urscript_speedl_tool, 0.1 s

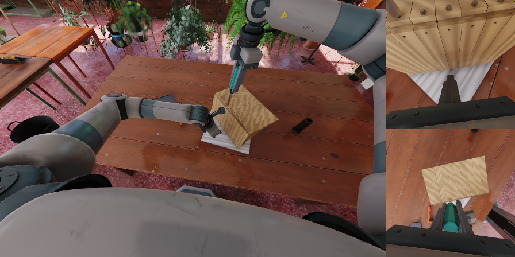R 170 362 434, 0 100 0, 12 0 -99, 28. L 141 626 375, 46 86 23, 46 0 -89, 0. Base. Camera 648, 0 85 53, 100 0 0

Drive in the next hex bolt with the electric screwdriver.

speedl(in_tool([0.000, 0.000, 0.000, 0.00, 0.00, 0.00]), a=5) # right
rq_move(255) # right
speedl(in_tool([0.000, 0.000, 0.000, 0.00, 0.00, 0.00]), a=5) # left
rq_move(255) # left
set_base([0.000, 0.000, 0.00])
